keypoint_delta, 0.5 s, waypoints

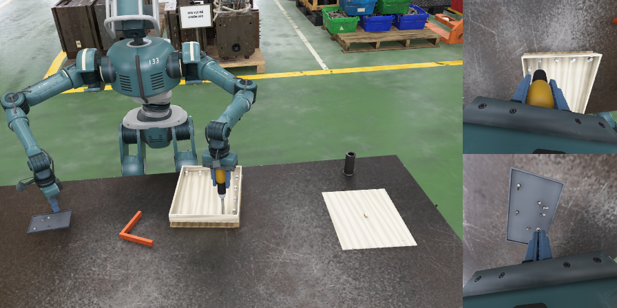R -711 992 1180, 0 100 -1, -62 0 78, 2. L -71 856 1123, -1 100 -1, -95 0 31, 36. Base. Camera 1035, -2 55 84, 100 4 0

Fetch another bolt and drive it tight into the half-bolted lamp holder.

R522500514560488495558496476 L492449502535501489466501511 B500500500
